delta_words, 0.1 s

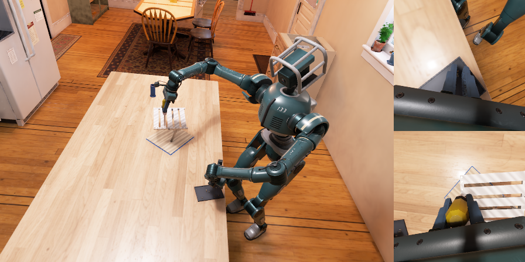R -112 893 1250, -28 96 -9, -28 1 96, 28. L 217 1148 917, 26 90 35, 80 0 -60, 12. Base. Camera 1180, 6 64 76, 100 -9 0

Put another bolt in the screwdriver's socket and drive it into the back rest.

R right 1 down 5 close 13 L right 1 down 8 B500500500
